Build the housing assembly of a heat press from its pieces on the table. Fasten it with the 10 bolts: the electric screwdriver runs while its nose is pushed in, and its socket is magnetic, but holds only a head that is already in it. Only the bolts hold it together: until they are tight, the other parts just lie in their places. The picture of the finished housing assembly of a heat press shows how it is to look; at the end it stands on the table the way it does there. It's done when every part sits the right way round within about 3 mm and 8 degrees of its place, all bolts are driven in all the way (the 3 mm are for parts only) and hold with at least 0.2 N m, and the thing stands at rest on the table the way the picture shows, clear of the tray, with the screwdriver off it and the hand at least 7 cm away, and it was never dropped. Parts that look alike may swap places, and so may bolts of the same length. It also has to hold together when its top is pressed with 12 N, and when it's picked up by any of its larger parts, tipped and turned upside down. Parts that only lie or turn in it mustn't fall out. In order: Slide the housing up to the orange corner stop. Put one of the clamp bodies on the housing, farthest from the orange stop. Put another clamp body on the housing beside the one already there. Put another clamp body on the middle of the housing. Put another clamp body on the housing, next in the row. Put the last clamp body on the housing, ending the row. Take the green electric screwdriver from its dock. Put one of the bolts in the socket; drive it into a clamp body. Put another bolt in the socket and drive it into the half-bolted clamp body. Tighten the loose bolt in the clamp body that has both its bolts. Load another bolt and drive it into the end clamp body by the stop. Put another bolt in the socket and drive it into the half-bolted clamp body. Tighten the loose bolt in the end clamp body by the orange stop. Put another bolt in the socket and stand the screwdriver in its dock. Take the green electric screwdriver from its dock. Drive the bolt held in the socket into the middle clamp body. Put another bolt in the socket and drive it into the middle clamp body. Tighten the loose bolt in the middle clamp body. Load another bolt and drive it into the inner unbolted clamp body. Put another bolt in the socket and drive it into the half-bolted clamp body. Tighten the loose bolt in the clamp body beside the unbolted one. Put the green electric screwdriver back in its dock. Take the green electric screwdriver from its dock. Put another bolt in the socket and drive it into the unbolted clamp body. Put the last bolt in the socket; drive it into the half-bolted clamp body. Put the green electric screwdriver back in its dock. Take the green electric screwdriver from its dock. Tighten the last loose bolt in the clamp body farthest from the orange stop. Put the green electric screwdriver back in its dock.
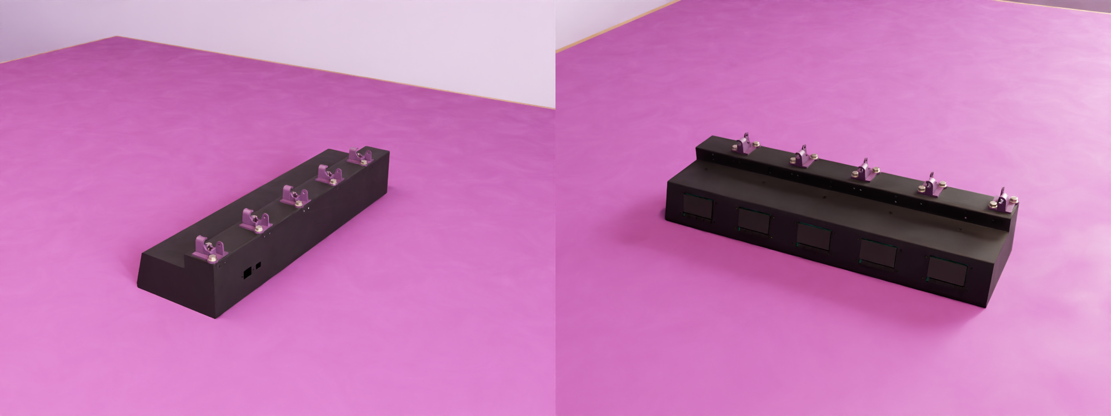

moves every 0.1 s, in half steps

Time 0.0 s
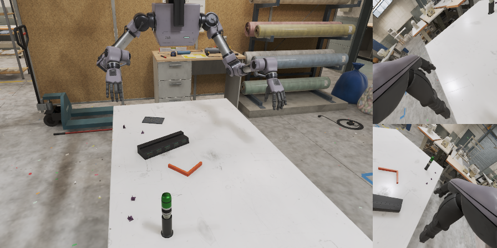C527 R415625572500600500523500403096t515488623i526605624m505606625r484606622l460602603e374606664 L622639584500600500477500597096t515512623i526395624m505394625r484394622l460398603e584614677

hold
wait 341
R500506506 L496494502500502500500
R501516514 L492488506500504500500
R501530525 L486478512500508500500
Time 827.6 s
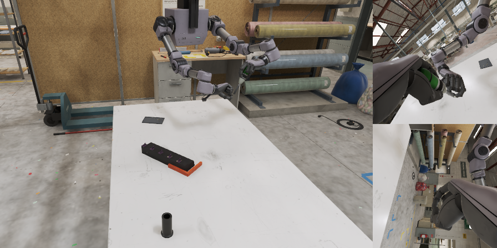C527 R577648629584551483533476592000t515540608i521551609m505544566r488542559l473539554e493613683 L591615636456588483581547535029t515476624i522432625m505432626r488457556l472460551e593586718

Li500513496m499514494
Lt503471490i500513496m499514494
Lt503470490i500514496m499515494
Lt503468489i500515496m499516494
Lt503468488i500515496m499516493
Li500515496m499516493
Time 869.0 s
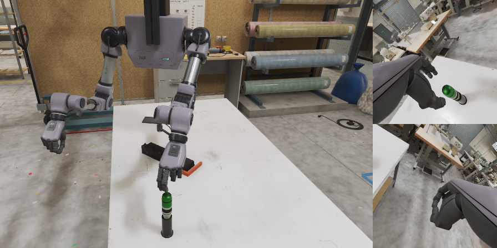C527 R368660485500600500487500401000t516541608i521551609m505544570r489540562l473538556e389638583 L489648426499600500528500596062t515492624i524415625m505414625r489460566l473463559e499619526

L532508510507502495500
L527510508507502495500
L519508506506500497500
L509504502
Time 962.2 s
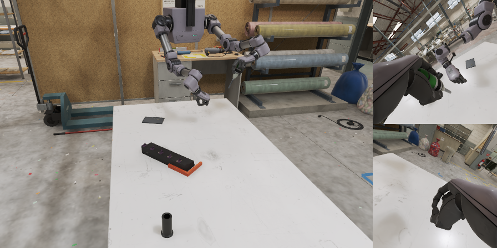C527 R534676661499598519597496525000t515540608i521551609m505544567r488541559l473539554e482621716 L585617662464592486585538536028t514475624i522432625m505432625r488457556l472460551e585587744

R530486497487476475500 Li499520493
R530486497486476474500 Li499520493
R529484494483478474500 Li499520493
R529482494483480474500 Li499520493
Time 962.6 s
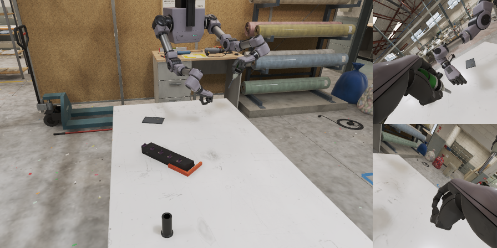C527 R541672660515598509589483543000t515540608i521551609m505544567r488541559l473539554e483619715 L585617662464592486585538536028t514475624i522432625m505432625r488457556l472460551e585587744

R529484494483480474500 Lt504467488i499520493
R531484493483480474500 Li499520493
R532482494482480473500 Li499520493
R531484496482482473500 Li499520493
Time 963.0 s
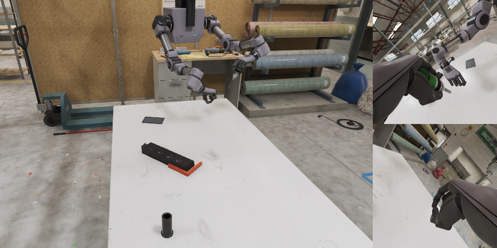C527 R548669658533594500576473559000t515540608i521551609m505544567r488541559l473539554e484618713 L585617662464592486585538536028t514475624i522432625m505432625r488457556l472460551e585587744

R530486497482482473500 Li499520493
R530486497482482473500 Li499520493
R529484494482484473500 Li499520493
R529484494479484473500 Li499520493
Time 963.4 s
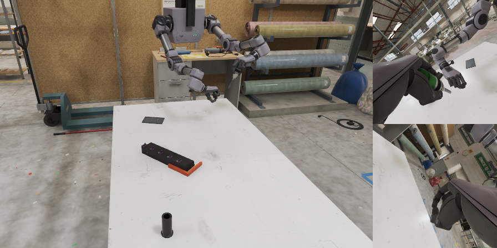C527 R556665657552585493561468572000t515540608i521551609m505544567r488541559l473539554e485616712 L585617662464592486585538536028t514475624i522432625m505432625r488457556l472460551e585587744

R531484496479484473500 Li499520493
R532482497479486473500 Li499520493
R531482496477488471500 Li499520493
R528482496479488473500 Li499520493
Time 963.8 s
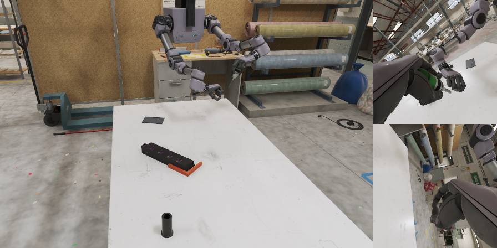C527 R563661656570570486546470583000t515540608i521551609m505544567r488541559l473539554e486614710 L585617662464592486585538536028t514475624i522432625m505432625r488457556l472460551e585587744

R530480497479490473500 Li499520493
R530474497480492474500 Li499520493
R526472502483492480500 Li499520493
R520470502489494488500 Li499520493
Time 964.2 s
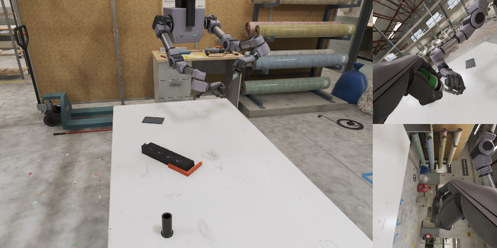C527 R570655656582554483535475590000t515540608i521551609m505544567r488541559l473539554e487612709 L585617662464592486585538536028t514475624i522432625m505432625r488457556l472460551e585587744

R518468500494498492500 Li499520493
R516472501 Li499520493
R510480504 Li499520493
R506488503 Li499520493
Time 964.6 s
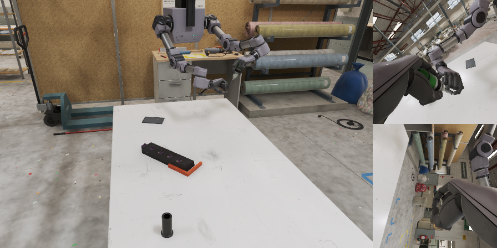C527 R573649656584550482533477591000t515540608i521551609m505544567r488541559l473539554e488612710 L585617662464592486585538536028t514475624i522432625m505432625r488457556l472460551e585587744

Li499520493
Li499520493
Li499520493
Li499520493
Li499520493
Li499520493
Li499520493
Li499520493
Li499520493
Li499520493
Li499520493
Li499520493
Li499520493
Li499520493
Li499520493
Li499520493
Li499520493
Li499520493
Li499520493
Li499520493
Li499520493
Li499520493
Li499520493
Li499519493
Li499519493
Li499520493
Li499520493m499519491
Lt504466487i499520493
Li499520493
Lt504465487i499521493
Li499521493m499520491
Li499521493
Lt504466487i499520493m499519491
Lt504467488i499520493
Li499520493
Lt505466487i499520493
Li499520493
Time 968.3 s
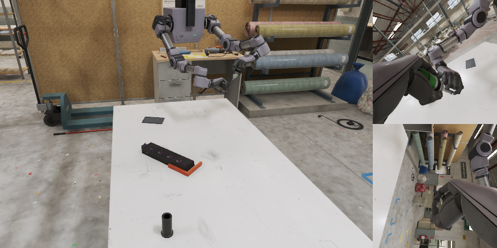C527 R573648656584551482533476591000t515540608i521551609m505544567r488541559l473539554e488612710 L585617662464592486585538536028t514475624i522432625m505432625r488457556l472460551e585587744

Li499520493
Lt504465487i499521493m499520491
R501496499 Li499521493
R501492499 Li499521493
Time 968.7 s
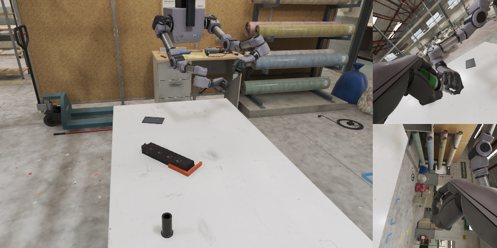C527 R573648656584551482533476591000t515540608i521551609m505544567r488541559l473539554e488612710 L585617662464592486585538536028t514475624i522432625m505432625r488457556l472460551e585587744

R503490497 Lt504466487i499520493m499519491
R501490499 Lt504467488i499520493
R501488499 Li499520493
R501488499 Lt504466487i499520493
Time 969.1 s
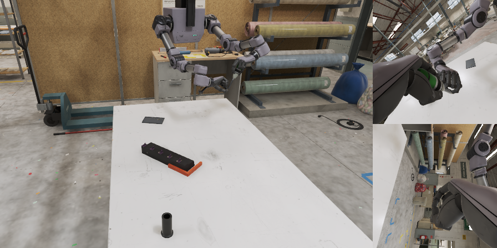C527 R574646656584551482533476591000t515540608i521551609m505544567r488541559l473539554e489612710 L585617662464592486585538536028t514475624i522432625m505432625r488457556l472460551e585587744

R501490499 Li499520493
R501494501 Lt504465487i499521493
R501496501500498500500 Li499521493
R501498501i500496497 Li499521493
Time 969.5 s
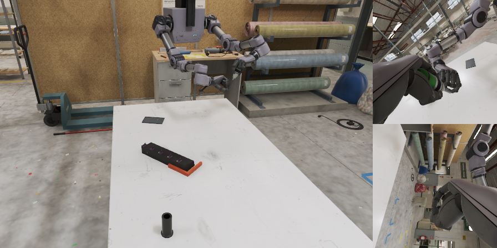C527 R574644656585550483533476592000t515540608i521551609m505544567r488541559l473539554e489612710 L585617662464592486585538536028t514475624i522432625m505432625r488457556l472460551e585587744

R503496500 Lt504467488i499520493
Li499520493
R501498501 Li499520493
R501498501 Lt504466487i499520493
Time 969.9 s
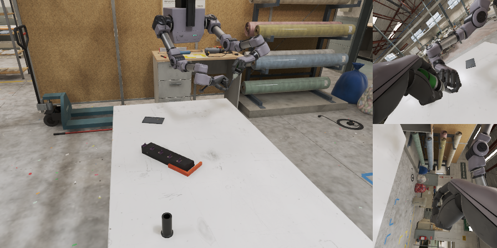C527 R574644656585550483533476592000t515540608i521551609m505544567r488541559l473539554e489612710 L585617662464592486585538536028t514475624i522432625m505432625r488457556l472460551e585587744

R501498501 Li499520493
R501498501 Lt505465487i499520493
R501496501 Li499521493
Li499521493
R500498500 Lt504466487i499520493
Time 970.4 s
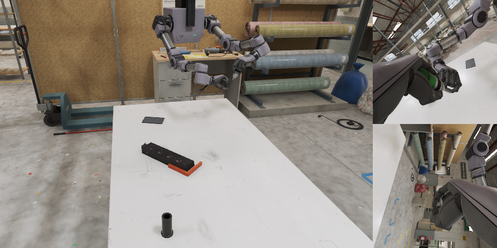C527 R574643657585551483533476592000t515540608i521551609m505544567r488541559l473539554e489613711 L585616662464592486585538536028t515475624i522432625m505432625r488457556l472460551e585587744

R501500499 Li499520493
Li499520493
Li499520493
L500498500i499520493
Li499520493
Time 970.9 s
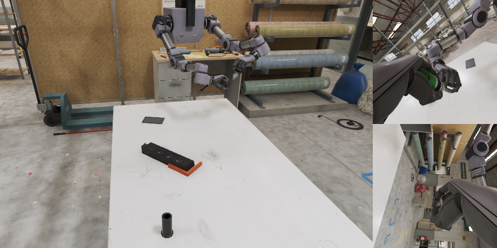C527 R574643656585550483533476592000t515540608i521551609m505544567r488541559l473539554e489612710 L585616662464592486585538536028t515475624i522432625m505432625r488457556l472460551e585587744

Li499520493
Lt504465487i499521493
Li499521493
Li499521493
Lt504466487i499520493
Li499520493
L500500500i499520493
Lt504465487i499520493
L500500500501498501500i499520493
L500498500501496501500i499521493
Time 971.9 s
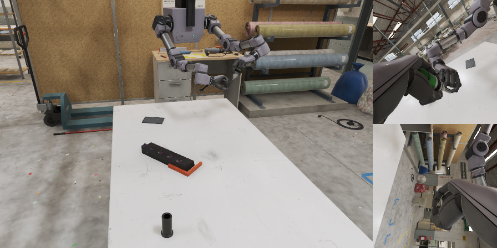C527 R574644656585551483533476592000t515540608i521551609m505544567r488541559l473539554e489612710 L585617662464592486585538536028t514475624i522432625m505432625r488457556l472460551e585587744

L499498501501496501500t504466487i499520493
L497498500503494500500t504467488i499520493
L499498499504494501500i499520494
L500500497503492503500t505466487i499520493
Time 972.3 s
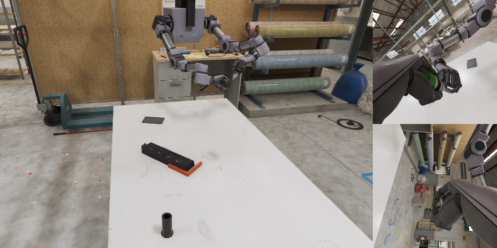C527 R574644657585551483533476592000t515540608i521551609m505544567r488541559l473539554e489612710 L585617662464592487583538541028t514475624i522432625m505432625r488457556l472460551e585590745

L501500496503492503500i499520493
L503500497504492501500i499520493
L500500497504490501500i499520493
L499500499506486503500t504466488
